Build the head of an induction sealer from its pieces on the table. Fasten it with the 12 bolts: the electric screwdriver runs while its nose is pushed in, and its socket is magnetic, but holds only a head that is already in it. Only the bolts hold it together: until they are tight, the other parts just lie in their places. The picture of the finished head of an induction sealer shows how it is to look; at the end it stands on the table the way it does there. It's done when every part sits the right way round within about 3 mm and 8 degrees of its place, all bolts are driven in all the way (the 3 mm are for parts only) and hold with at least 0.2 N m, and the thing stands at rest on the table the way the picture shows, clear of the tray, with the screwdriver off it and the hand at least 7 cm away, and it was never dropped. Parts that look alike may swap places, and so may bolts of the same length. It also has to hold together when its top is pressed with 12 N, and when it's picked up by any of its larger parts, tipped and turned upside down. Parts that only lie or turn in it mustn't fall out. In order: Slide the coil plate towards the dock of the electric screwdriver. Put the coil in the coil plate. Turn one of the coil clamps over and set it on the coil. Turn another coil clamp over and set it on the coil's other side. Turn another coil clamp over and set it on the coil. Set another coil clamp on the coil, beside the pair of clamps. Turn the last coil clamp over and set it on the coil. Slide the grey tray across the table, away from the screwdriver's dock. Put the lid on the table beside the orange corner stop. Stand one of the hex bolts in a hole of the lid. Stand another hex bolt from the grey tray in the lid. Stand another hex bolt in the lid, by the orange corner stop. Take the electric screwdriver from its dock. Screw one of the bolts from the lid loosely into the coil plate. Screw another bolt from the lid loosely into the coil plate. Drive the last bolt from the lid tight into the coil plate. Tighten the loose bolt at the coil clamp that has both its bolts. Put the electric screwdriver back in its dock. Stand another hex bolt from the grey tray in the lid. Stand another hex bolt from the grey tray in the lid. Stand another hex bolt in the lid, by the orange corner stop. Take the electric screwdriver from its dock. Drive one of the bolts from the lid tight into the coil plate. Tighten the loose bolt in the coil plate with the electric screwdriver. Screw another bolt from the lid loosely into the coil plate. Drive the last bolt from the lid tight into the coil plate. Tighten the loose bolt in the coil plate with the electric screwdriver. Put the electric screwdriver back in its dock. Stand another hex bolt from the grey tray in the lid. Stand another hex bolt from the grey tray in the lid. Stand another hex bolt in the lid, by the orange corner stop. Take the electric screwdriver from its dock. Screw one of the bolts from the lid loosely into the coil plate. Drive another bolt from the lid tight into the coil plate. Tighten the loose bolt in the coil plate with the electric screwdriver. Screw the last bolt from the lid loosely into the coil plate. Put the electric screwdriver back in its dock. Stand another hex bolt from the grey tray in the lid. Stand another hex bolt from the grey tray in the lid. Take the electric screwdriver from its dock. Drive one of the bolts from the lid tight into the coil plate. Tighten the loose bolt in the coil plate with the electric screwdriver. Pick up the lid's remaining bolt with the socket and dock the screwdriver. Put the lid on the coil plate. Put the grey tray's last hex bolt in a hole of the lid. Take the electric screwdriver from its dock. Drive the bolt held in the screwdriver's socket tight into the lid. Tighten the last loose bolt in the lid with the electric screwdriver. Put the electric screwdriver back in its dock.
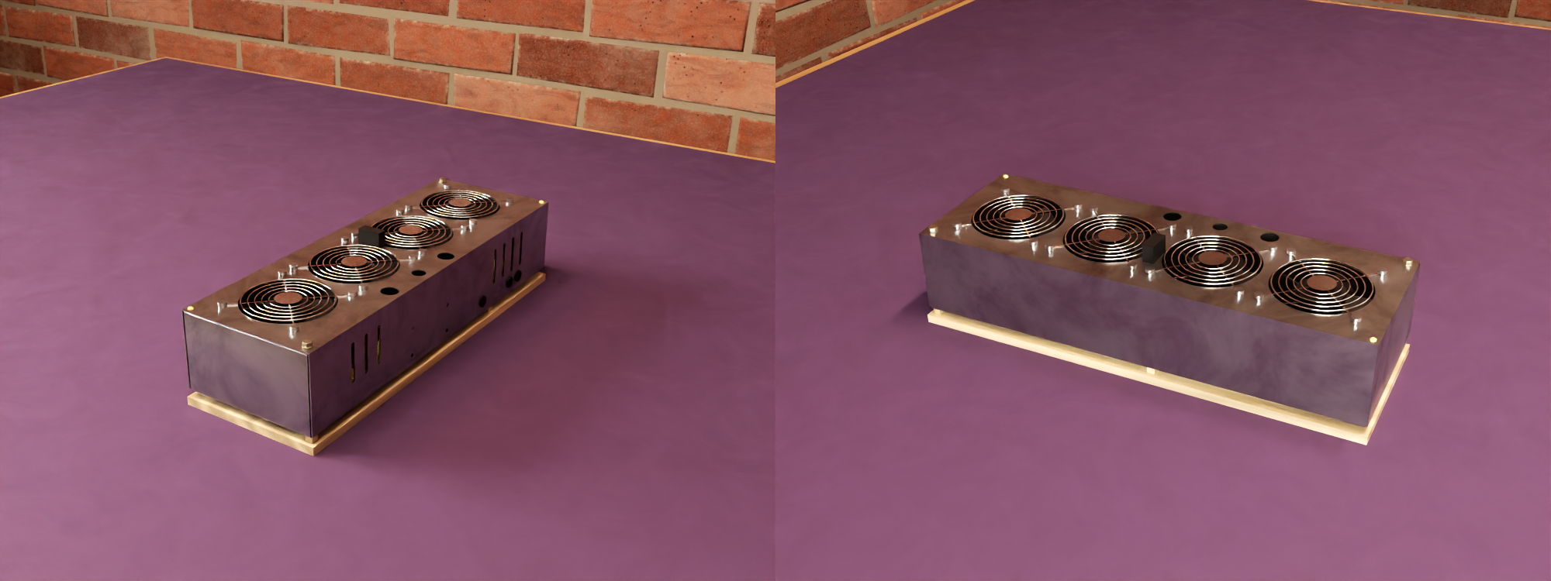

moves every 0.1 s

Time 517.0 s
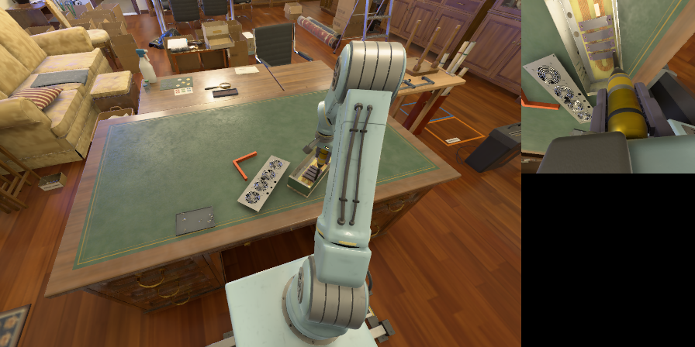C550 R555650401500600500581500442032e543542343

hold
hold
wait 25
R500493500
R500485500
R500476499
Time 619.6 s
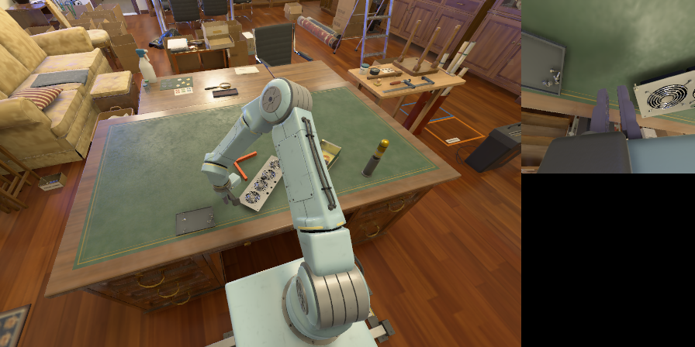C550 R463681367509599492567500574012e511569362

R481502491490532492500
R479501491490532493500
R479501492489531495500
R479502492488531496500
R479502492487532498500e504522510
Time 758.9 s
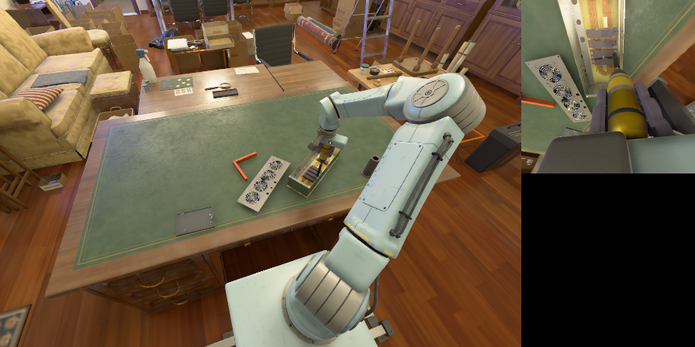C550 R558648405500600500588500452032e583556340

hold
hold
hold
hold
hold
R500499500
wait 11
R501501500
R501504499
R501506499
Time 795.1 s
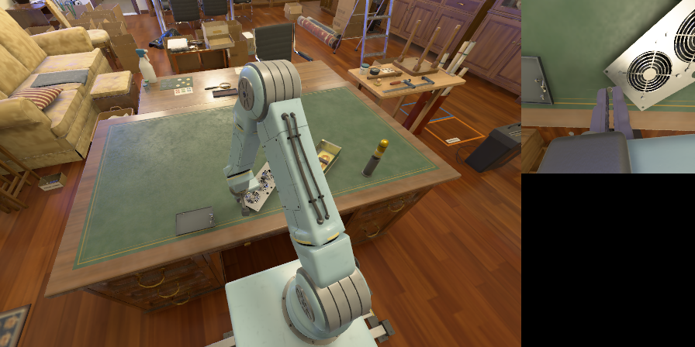C550 R476678368492599515586499551006e502551345

R496505505
R494508508
R493509509
R495507506
R498505502
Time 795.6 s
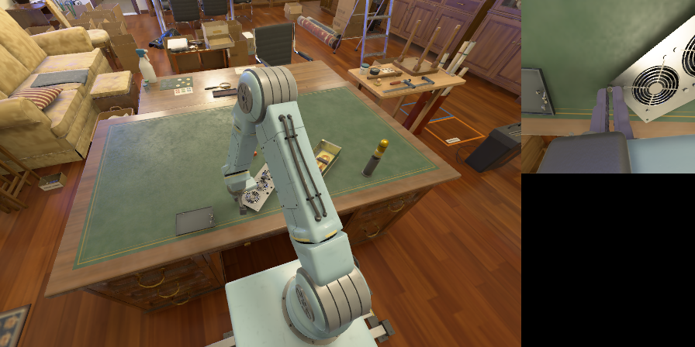C550 R473682371492599514586499551006e500555349

R500503501
R501503501
R500503500
hold
R499503500
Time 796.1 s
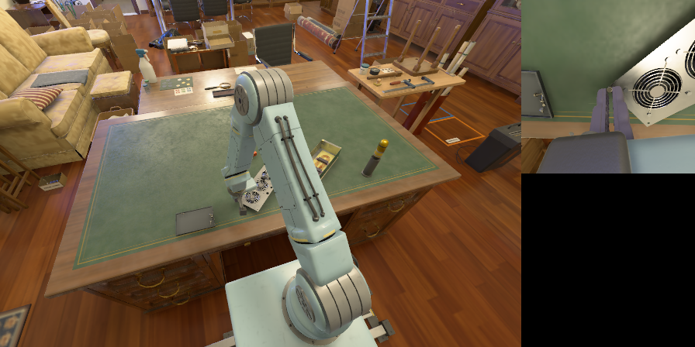C550 R473683371492599515586499551006e499556349

hold
hold
hold
hold
R500501500
hold
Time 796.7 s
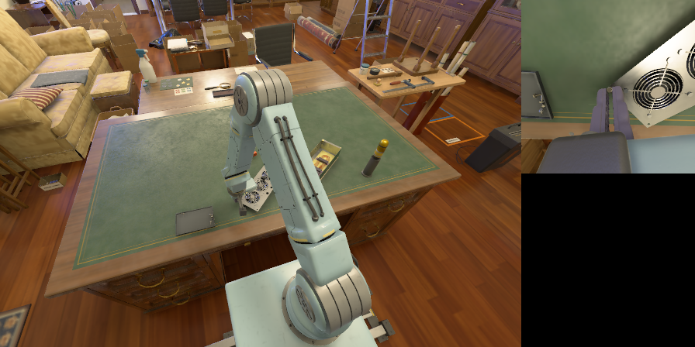C550 R473684371492599515586499551006e499556349

R500500500
hold
hold
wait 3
R501501500500500500514
R501501500500499500506
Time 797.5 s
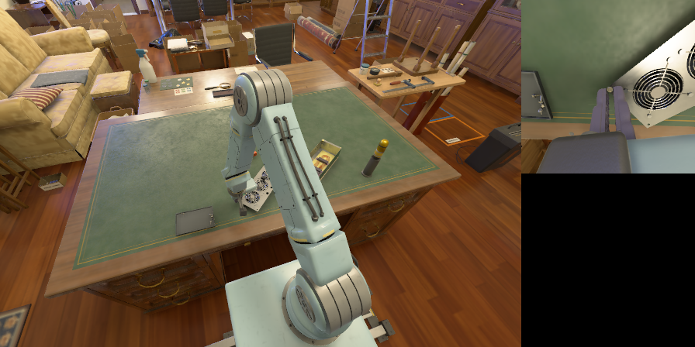C550 R473684371492599515586499551011e499556349

hold
hold
hold
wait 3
R500500500
hold
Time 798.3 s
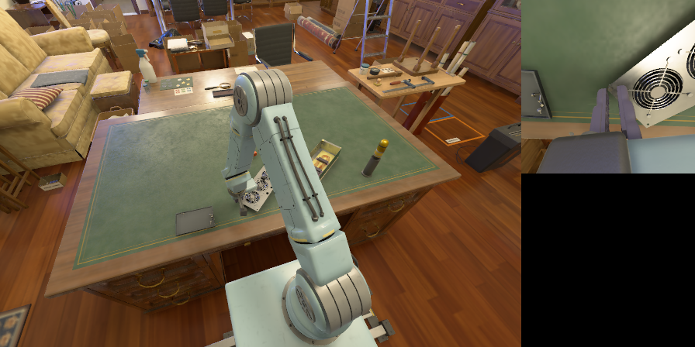C550 R473684371492599515586499551012e499556349

hold
hold
hold
hold
hold
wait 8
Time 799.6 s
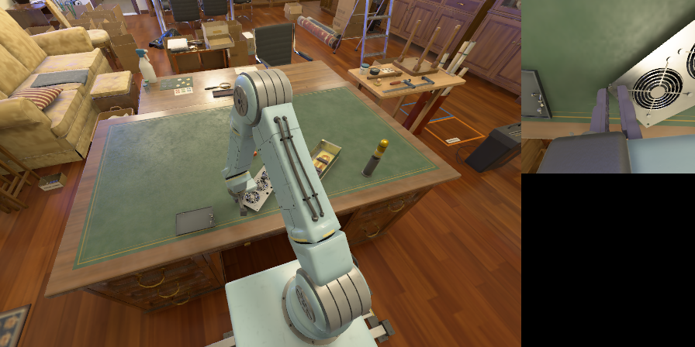C550 R473684371492599515586499551012e499556349

hold
hold
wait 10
R499500500
R499498500
R499495500
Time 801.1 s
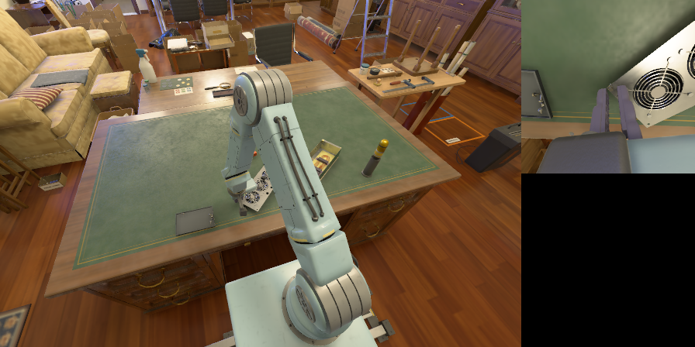C550 R473684371492599515586499551012e499556349

R499492500
R497489499500501500500e507493497
R490489498498502499500
R481491495495503497500
R471494491490504495500
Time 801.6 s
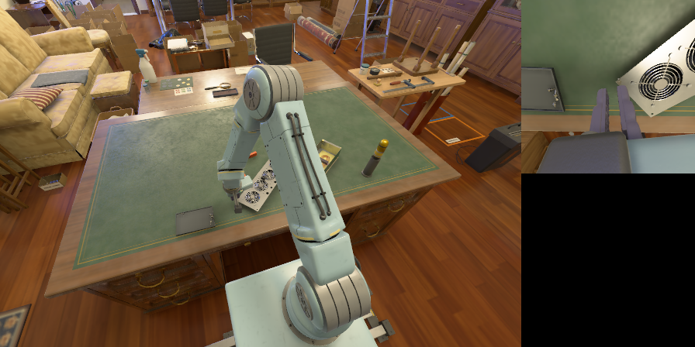C550 R469679370495599512587499549012e504555350

R460494487487506493540
R454494485485507493540
R453494484484507493540
R453493485484507494540
R451490485484508494527
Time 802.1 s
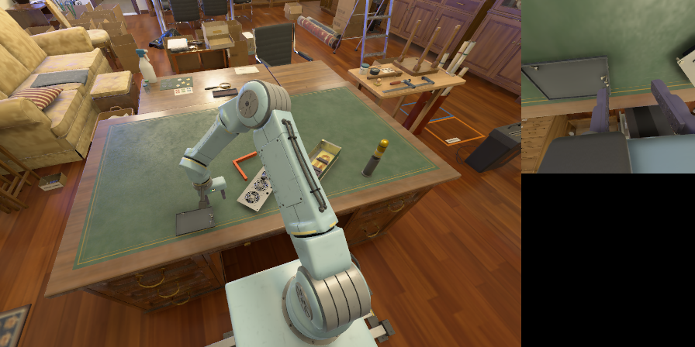C550 R448675363506599487592499539052e498567357

R452491485484507494500e472530504
R455495486485507495500
R463499489488506497500
R475500492492504498500
R488500495496502499500
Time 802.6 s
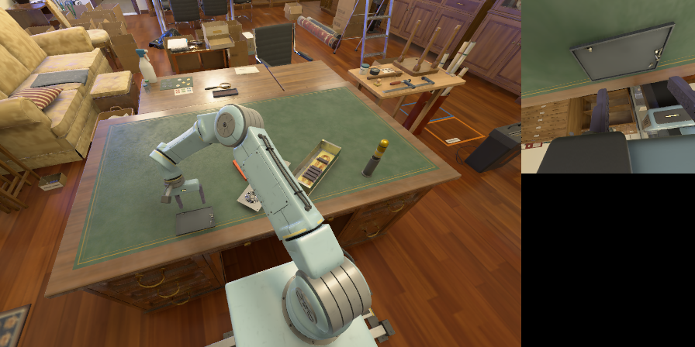C550 R424672355512591460596499527072e484581357

hold
R500500500
hold
hold
hold
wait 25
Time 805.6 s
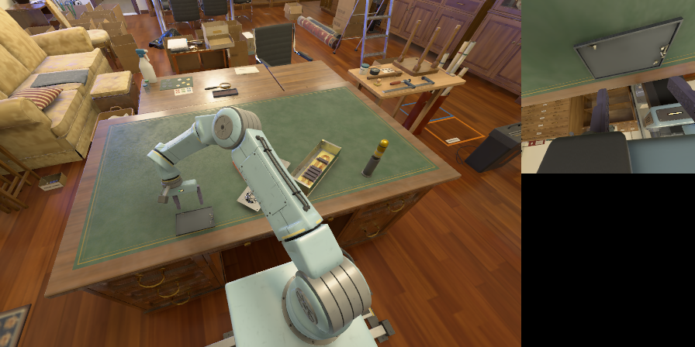C550 R423672354512590459597499526072e483582357

R500500500500500500460
R502501500501497500460
R506502499502492501460
R512505497504483502460
R518508497507475503471
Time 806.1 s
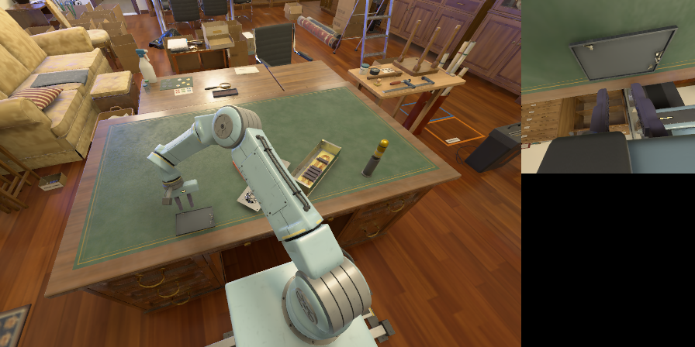C550 R425673354516592464592500539021e483581356

R521509496508470504500e506489498
R524509497508468505500
R524509496507467507500
R524508494506467507500
R524508494505466508500
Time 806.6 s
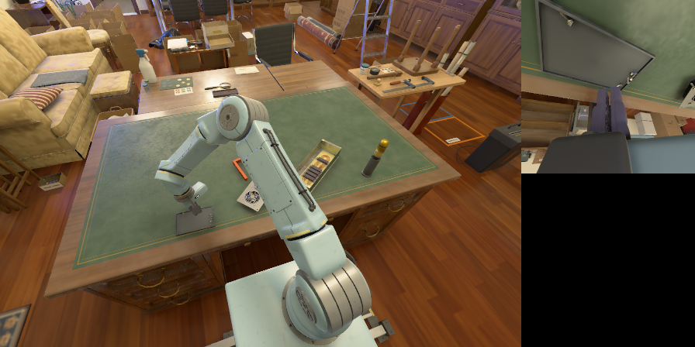C550 R438678352519597488554500584004e488573355

R523508495504467509500
R522508495503467510500e517489503
R522508495502468510500
R518510495501472508500
R515514494500477506500
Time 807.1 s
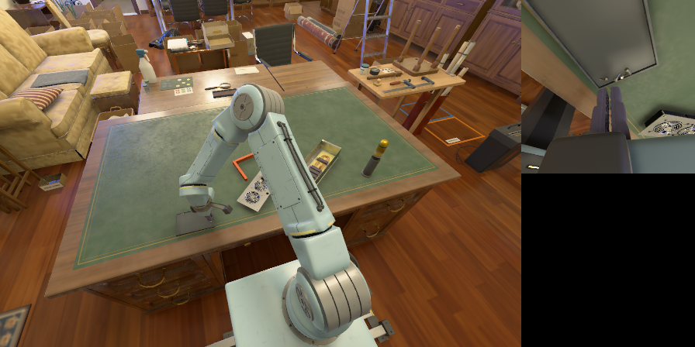C550 R450683349505600500496500600004e496568356

R509515496500486504500e505507506
R504513498500494502500
R499510499500498501500
R495505500
R493502500
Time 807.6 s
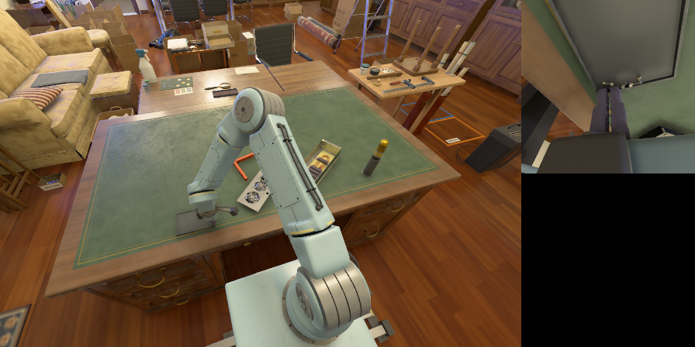C550 R452689348501600500482500598004e496571358

R491502500
R489502499
R489502498
R490501499500500500497
R490501499500500500503
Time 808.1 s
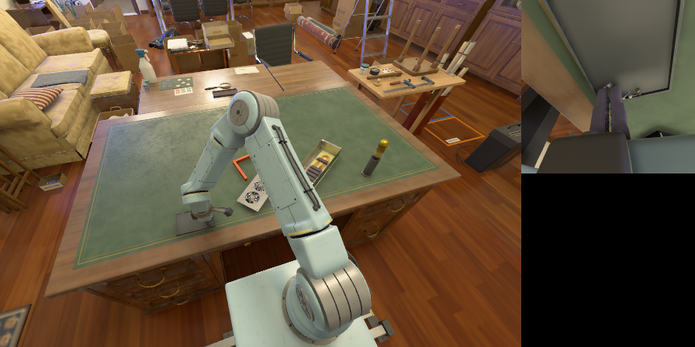C550 R446689348501600500482500598000e493572358

R491502499500500500497
R491502499
R492501498
R492501498
R493497498500500500507
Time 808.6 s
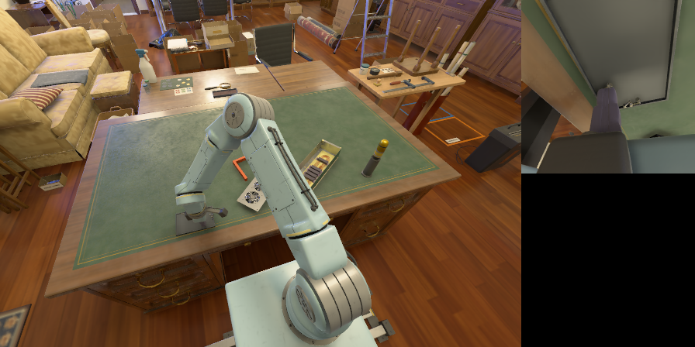C550 R442689347501600500482500598000e490574357

R495492499
R501501500
hold
hold
hold
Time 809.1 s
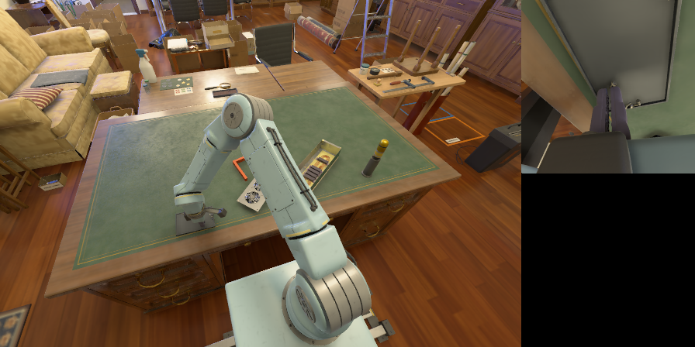C550 R441689346501600500482500598004e490573356

hold
hold
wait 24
R500499500500500500508
R501497500
R502493501
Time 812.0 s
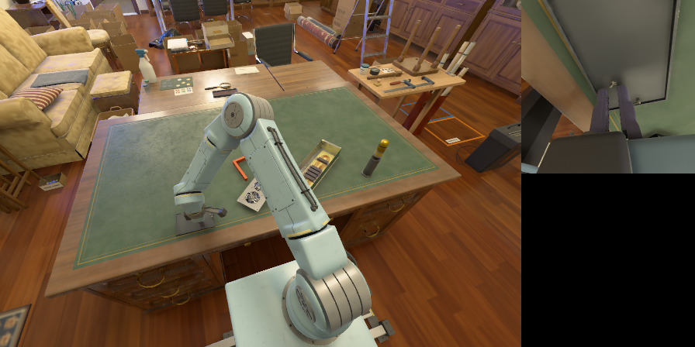C550 R442688346501600500482500598012e490573356

R504489501
R506485501
R506482501
R504482501
R503486500
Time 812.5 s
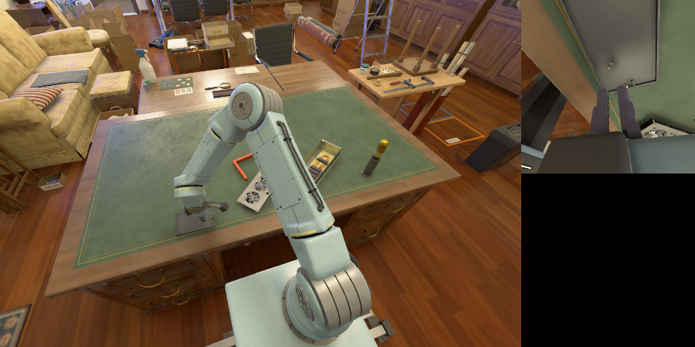C550 R444679347501600500482500598012e495566355

R503492500
R501496500
hold
R500500500
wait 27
R500500500500500500495
